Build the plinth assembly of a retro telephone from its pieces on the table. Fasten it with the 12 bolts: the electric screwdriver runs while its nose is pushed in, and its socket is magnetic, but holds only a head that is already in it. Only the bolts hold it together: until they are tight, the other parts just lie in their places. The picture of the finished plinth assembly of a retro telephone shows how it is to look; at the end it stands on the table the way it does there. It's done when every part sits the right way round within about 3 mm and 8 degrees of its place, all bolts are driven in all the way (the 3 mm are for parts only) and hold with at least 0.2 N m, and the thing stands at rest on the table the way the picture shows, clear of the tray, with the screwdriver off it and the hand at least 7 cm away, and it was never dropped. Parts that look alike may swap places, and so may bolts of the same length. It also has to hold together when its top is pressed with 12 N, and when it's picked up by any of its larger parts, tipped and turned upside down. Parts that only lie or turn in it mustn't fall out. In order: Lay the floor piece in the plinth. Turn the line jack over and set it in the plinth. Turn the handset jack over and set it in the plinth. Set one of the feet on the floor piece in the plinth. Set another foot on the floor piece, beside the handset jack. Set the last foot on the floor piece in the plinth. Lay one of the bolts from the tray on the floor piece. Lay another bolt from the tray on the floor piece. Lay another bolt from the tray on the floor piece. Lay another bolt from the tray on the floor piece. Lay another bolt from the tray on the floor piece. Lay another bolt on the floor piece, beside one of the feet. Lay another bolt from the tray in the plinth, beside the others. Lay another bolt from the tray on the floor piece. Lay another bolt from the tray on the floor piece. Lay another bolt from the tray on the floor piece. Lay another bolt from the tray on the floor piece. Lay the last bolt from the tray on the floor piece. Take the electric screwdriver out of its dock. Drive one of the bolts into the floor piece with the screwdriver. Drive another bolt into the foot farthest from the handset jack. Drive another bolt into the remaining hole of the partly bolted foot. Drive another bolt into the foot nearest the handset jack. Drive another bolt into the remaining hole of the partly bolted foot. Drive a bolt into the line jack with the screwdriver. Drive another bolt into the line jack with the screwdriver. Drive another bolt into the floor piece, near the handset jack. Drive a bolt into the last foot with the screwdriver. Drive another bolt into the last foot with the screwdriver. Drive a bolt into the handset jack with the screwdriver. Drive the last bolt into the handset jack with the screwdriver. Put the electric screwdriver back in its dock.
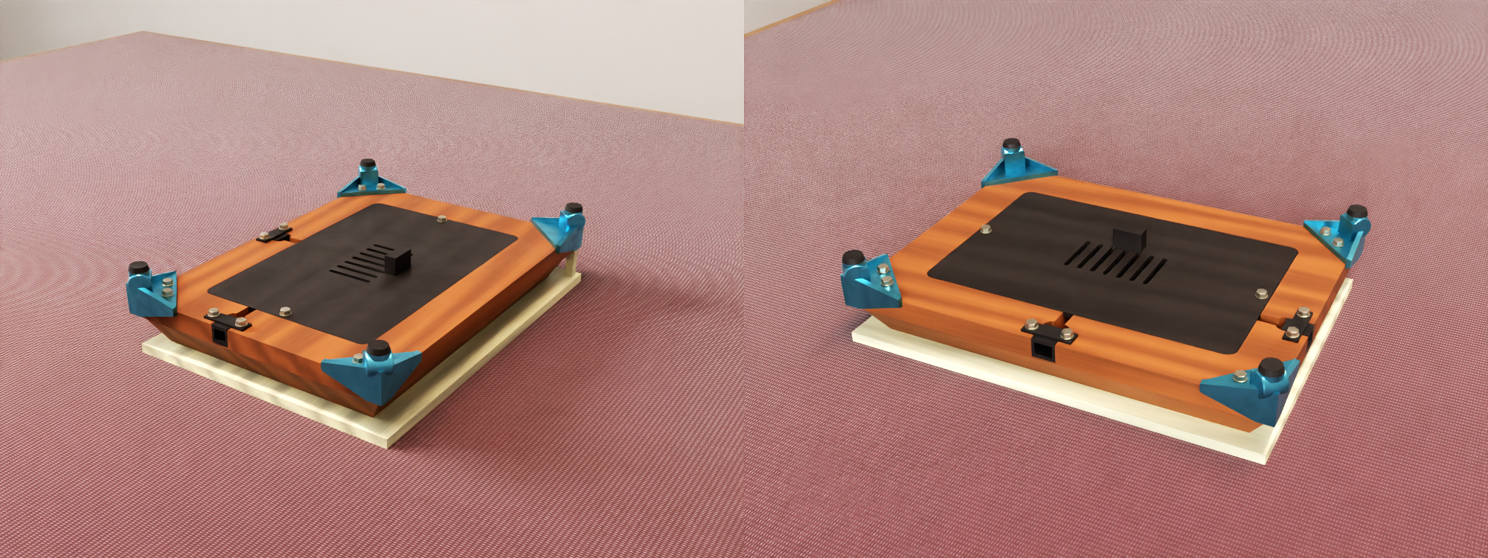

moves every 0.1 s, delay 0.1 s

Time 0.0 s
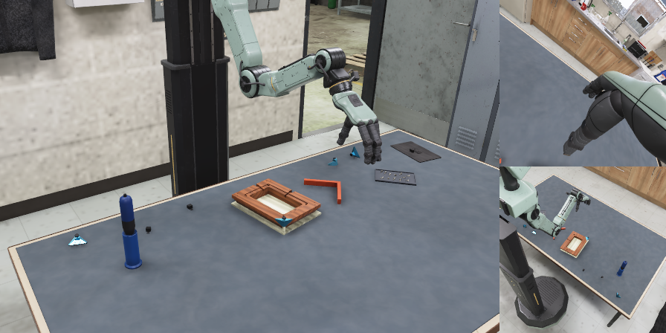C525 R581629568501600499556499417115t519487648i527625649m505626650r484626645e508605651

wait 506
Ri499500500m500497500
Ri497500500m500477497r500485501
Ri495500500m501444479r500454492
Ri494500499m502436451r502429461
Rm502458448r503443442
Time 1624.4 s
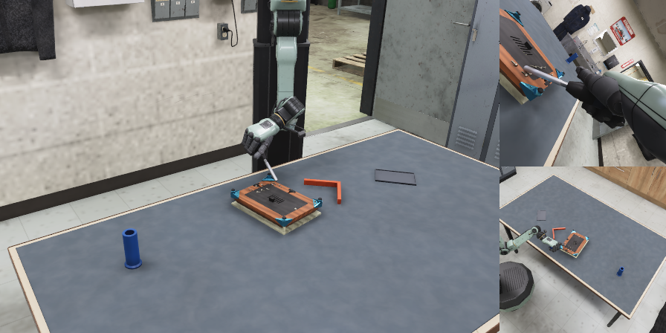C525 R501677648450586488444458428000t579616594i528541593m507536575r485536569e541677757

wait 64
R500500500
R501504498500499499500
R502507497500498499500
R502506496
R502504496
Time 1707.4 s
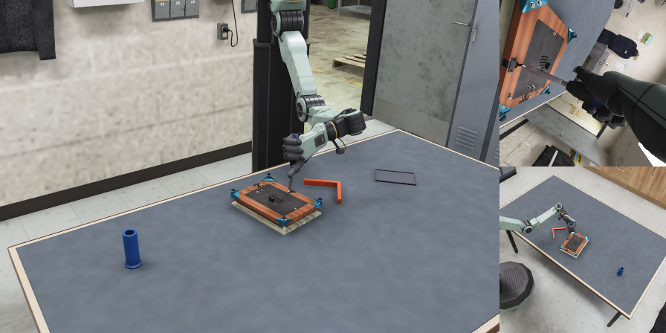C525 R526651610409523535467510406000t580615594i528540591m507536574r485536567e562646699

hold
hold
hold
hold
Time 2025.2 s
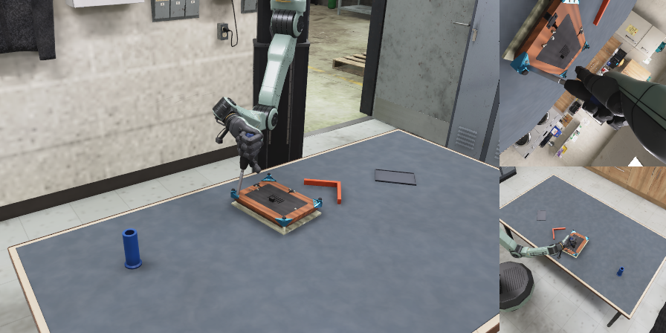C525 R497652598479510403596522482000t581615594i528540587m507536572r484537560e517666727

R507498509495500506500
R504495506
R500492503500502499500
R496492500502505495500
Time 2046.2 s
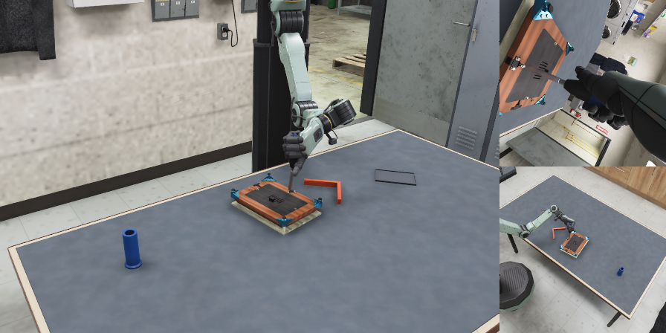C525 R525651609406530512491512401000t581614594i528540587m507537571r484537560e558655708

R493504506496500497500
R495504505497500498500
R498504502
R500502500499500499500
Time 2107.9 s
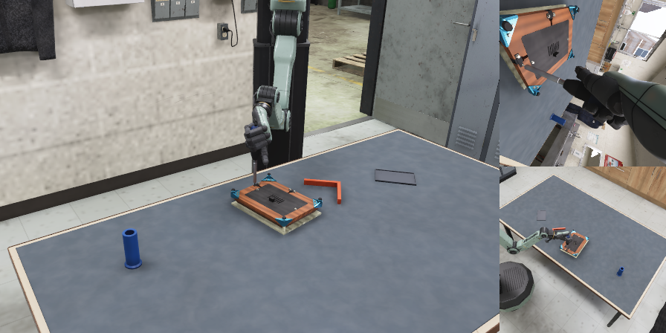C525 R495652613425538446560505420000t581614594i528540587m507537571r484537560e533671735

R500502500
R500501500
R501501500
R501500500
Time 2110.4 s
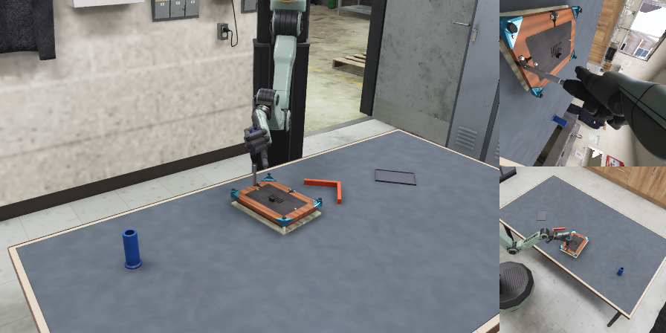C525 R495655612425539447560505420000t581614594i528540587m507537571r484537560e533672735

R500504500
hold
hold
R500505500
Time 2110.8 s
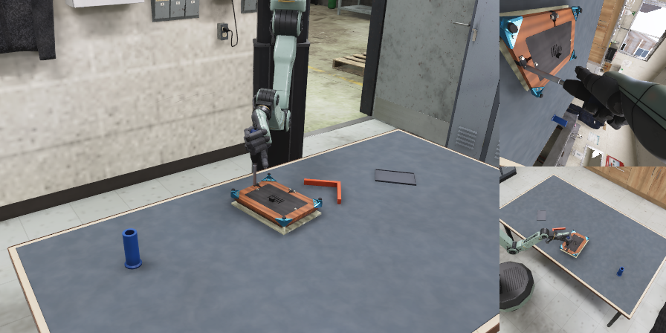C525 R495655612425539446560505420000t581614594i528540587m507537571r484537560e533672736

hold
R501505499
hold
hold
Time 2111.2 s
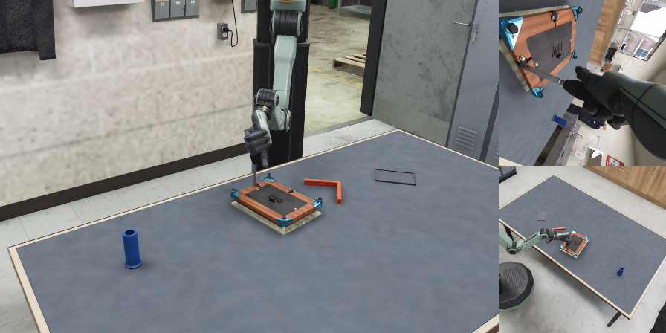C525 R495655612425539446560505420000t581614594i528540587m507537571r484537560e533672736

hold
hold
R500504500499501500500
hold
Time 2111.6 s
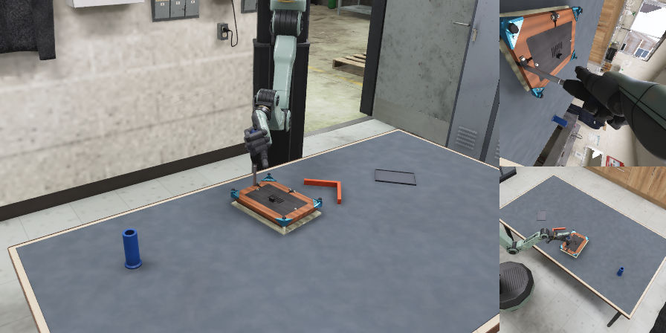C525 R495655612425539447560505420000t581614594i528540587m507537571r484537560e533672736

R501504500
hold
hold
R501505500
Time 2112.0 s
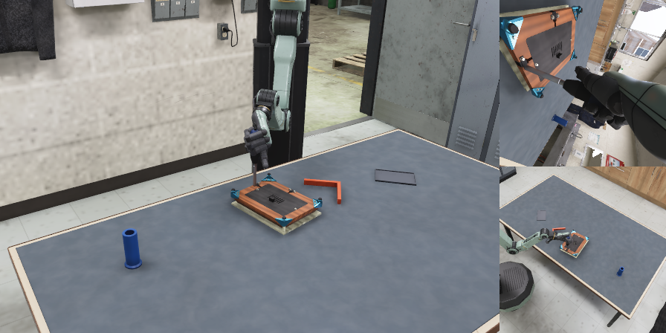C525 R495655612425539447559505420000t581614594i528540587m507537571r484537560e533672736

hold
hold
hold
hold
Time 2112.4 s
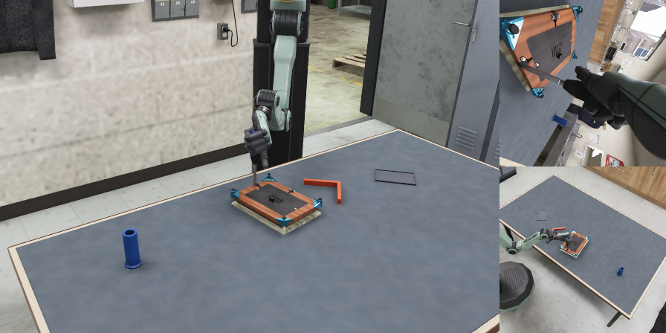C525 R495655613425539447559505420000t581614594i528540587m507537571r484537560e533672736

hold
hold
hold
hold
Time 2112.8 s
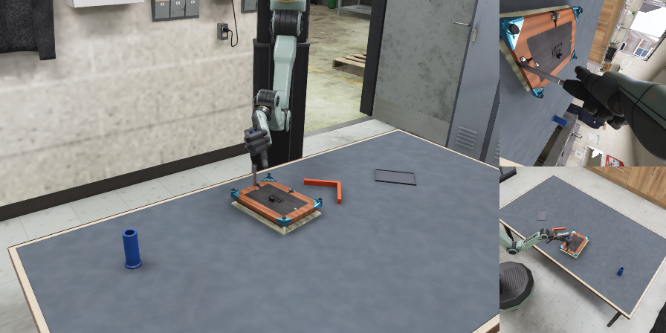C525 R495655613425539447560505420000t581614595i528540587m507537571r484538560e533672736

hold
hold
hold
hold
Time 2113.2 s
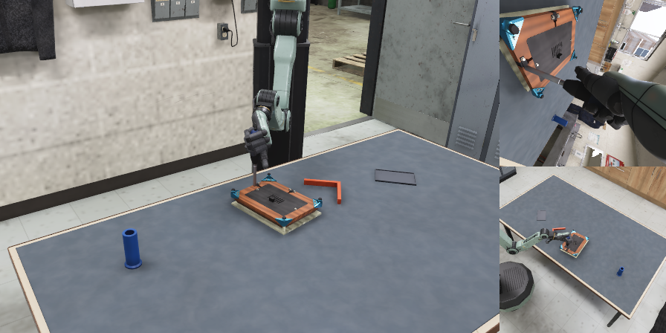C525 R495655613425539447559505420000t581614595i528540587m507537571r484538560e533672736

hold
hold
hold
hold
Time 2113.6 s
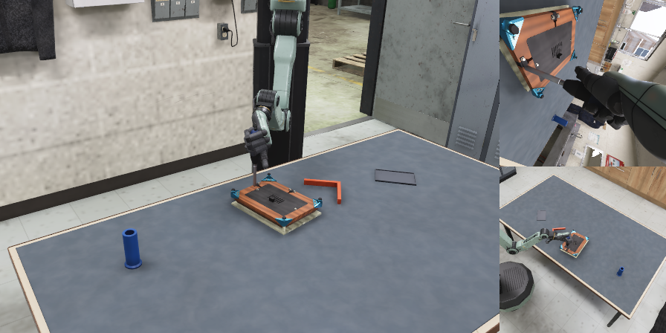C525 R495655613425539447559505420000t581614595i528540587m507537571r484538560e533672736

hold
hold
hold
hold
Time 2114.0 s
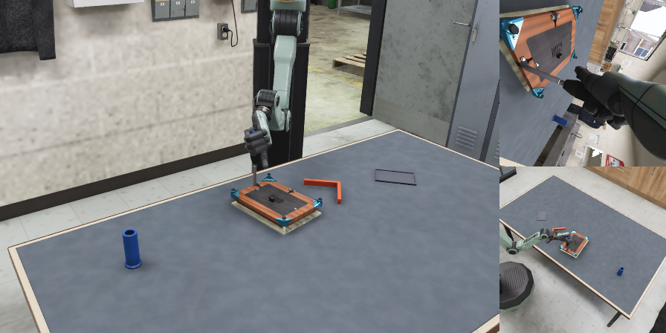C525 R495655613425539447559505420000t581614595i528540587m507537571r484538560e533672736

hold
hold
hold
hold
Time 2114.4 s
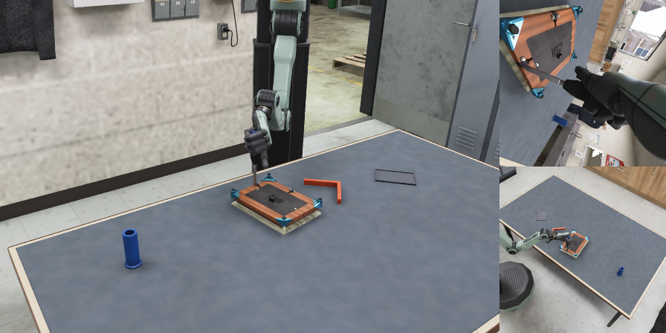C525 R495655613425539447559505420000t581614595i528540587m507537571r484538560e533672736

hold
hold
hold
hold
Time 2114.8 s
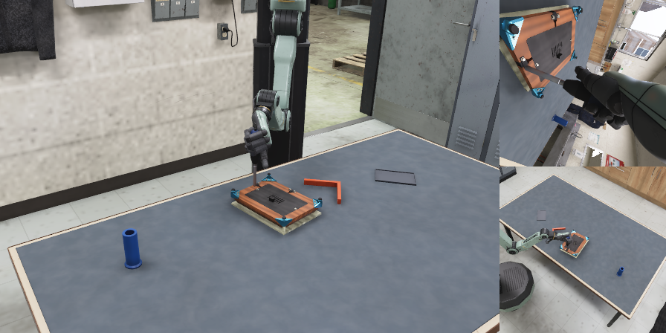C525 R495655613425539447559505420000t581614595i528540587m507537571r484538560e533672736

hold
hold
hold
hold
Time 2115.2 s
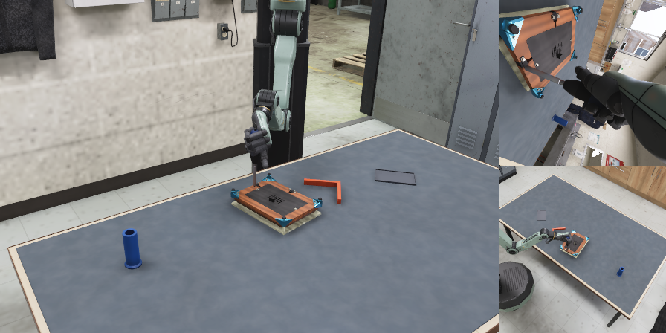C525 R495655613425539447559505420000t581614595i528540587m507537571r484538560e533672736

hold
hold
hold
hold
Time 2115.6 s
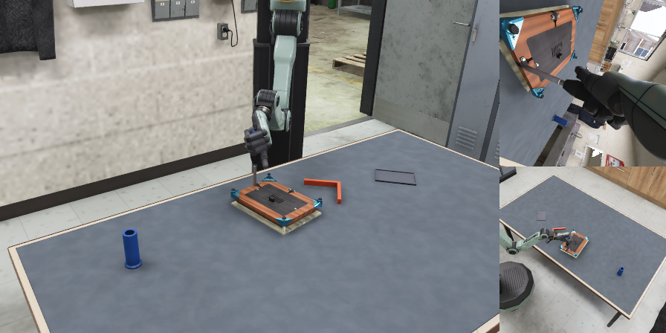C525 R495655613425539447559505420000t581614595i528540587m507537571r484538560e533672736

hold
hold
hold
hold
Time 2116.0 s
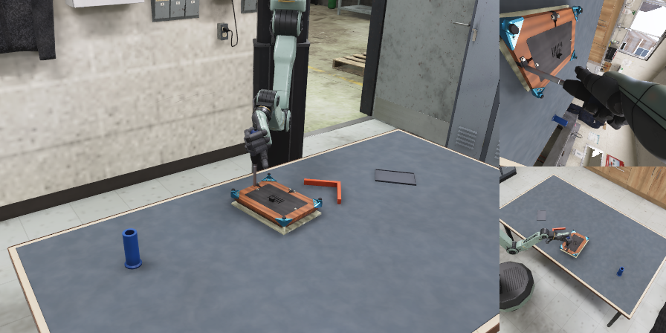C525 R495655613425539447559505420000t581614595i528540587m507537571r484538560e533672736

hold
hold
hold
hold
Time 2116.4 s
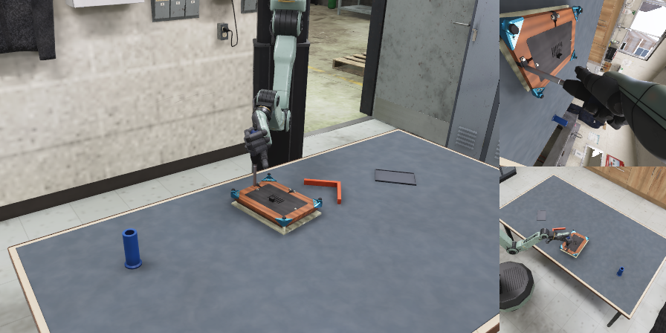C525 R495655613425539447559505420000t581614595i528540587m507537571r484538560e533672736

hold
R501502500
R501501500
R501500500
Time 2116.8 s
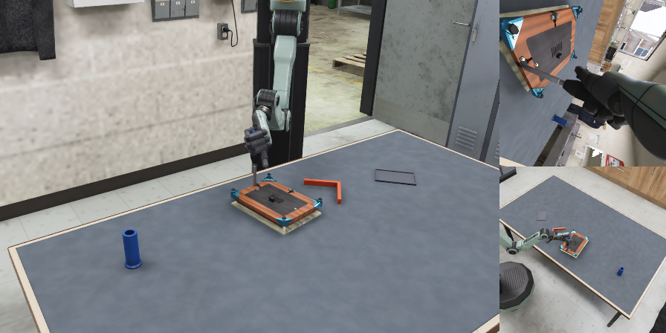C525 R495655613425539447559505420000t581614595i528540587m507537571r484538560e533672736

R502499500
R505499501499500503500
R509497503497500507500
R513496505496500509500
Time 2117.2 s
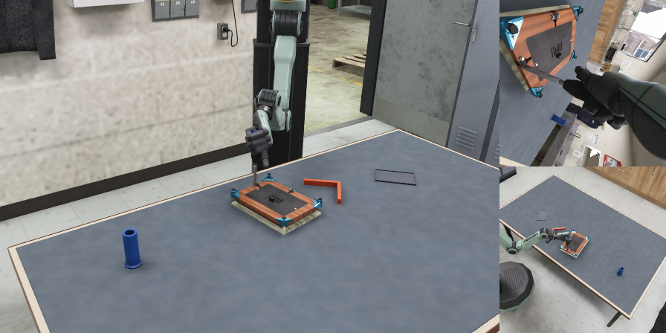C525 R496654613424536446559506420000t581614595i528540587m507537571r484538560e534672736

R515496506496500511500
R516497506495500511500
R516498506495500511500
R516498506496501511500
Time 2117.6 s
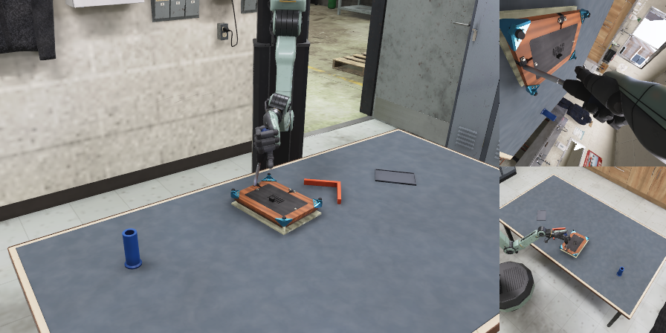C525 R502652615419519444558511419000t581614595i528540587m507537571r484538560e538674743

R516499505496501511500
R514500505496500510500
R512500505497500508500
R508497503498500505500
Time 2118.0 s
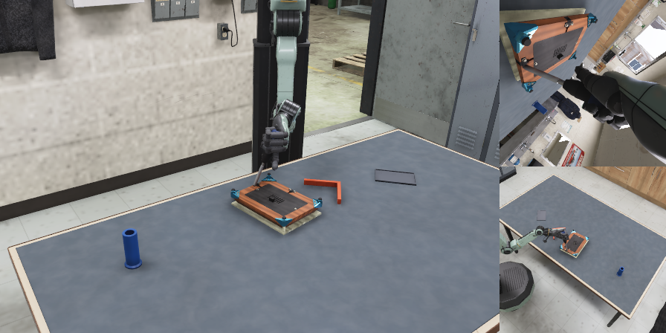C525 R508651617417502444556516418000t581614595i528540587m507537571r484538560e540676750

R505493501
R502489501
R501486500
R500484500
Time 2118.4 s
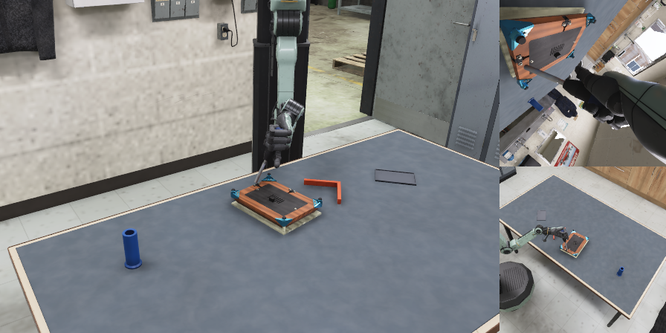C525 R510648618417498444555516418000t581614595i528540587m507537571r484538560e541676751

R500485500
R500492500
R500497500
hold
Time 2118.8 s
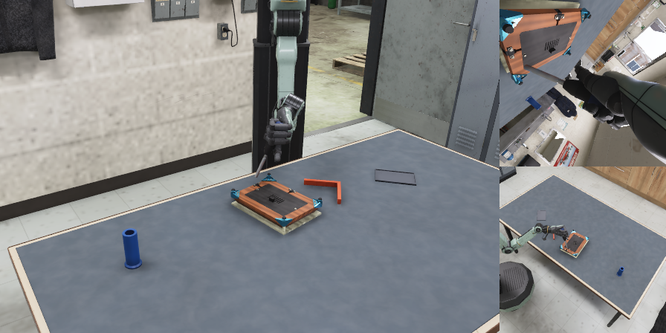C525 R510644618417499444555516418000t581614595i528540587m507537571r484538560e541676748

hold
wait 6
R500493500501501498500
R500482499501502496500
R500476498502504492500
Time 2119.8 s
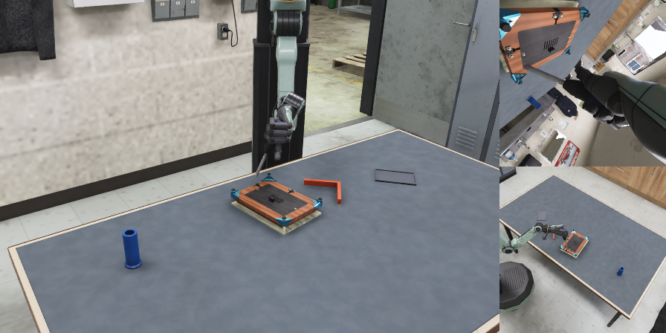C525 R510642618417500445554516418000t581614595i528540587m507537571r484538560e541676747

R500478497503507488500
R501484498503509485500
R501492499503510484500
R500500499503510484500
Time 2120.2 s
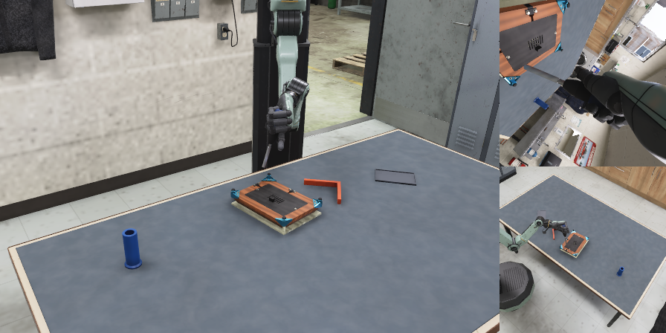C525 R510634617413517454548510413000t581614595i528540587m507537571r484538560e542672735

R500508499503510485500
R500514500502508488500
R501518500502505492500
R501515501501503495500
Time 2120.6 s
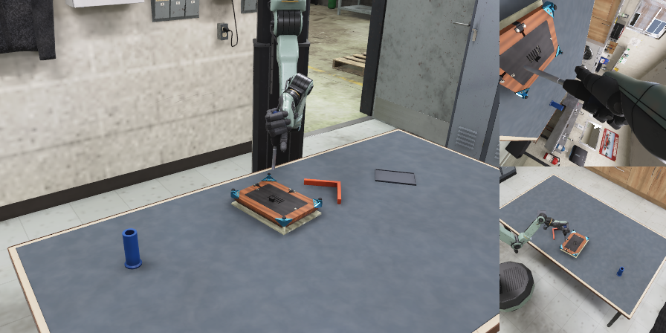C525 R511640617413536466537504407000t581614595i528540587m507537571r484538560e543669727

R500507501
hold
hold
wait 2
B505500500
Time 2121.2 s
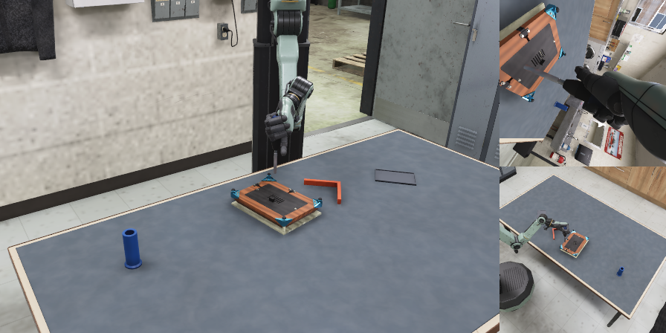C525 R511643617413538468536504407000t581614595i528540587m507537571r484538560e543669728

B514500500
B524500500
B534500500
B542500500
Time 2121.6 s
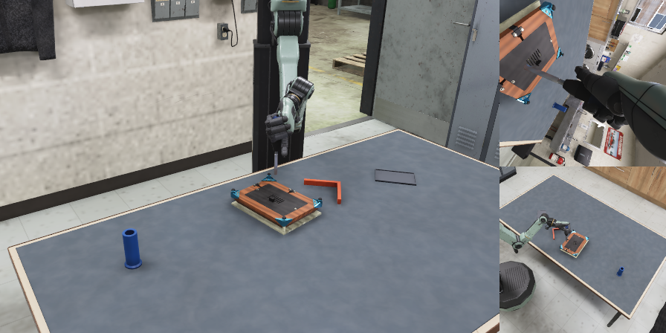C525 R511642612413538468536504407000t581614595i528540587m507537571r484538560e544669723

B548500500
B553500500
B557500500
B559500500
